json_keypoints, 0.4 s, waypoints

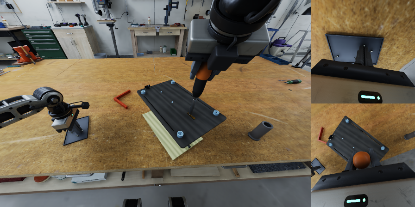R 372 -132 323, 49 -10 -87, -19 -98 0, 34. L 421 360 15, 0 0 -100, -98 -20 0, 2. Base. Head -2 42. Camera 123 -3 449, 74 -3 -67, -3 -100 0
{"right": {"points": [313.9, -121.0, 427.3, 377.4, -105.8, 323.1, 367.1, -159.1, 323.1]}, "left": {"points": [421.0, 360.4, 135.0, 410.8, 358.2, 15.0, 432.1, 362.5, 15.1]}, "base": [0.0, 0.0, 0.000], "head": [-0.034, 0.734]}

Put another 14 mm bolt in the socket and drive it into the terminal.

{"right": {"points": [314.4, -120.5, 420.1, 376.7, -110.5, 315.7, 368.2, -154.3, 315.9]}, "left": {"points": [421.0, 360.6, 133.5, 411.0, 358.7, 13.5, 431.1, 362.8, 13.5]}, "base": [-0.1, 0.0, 0.000], "head": [-0.035, 0.734]}
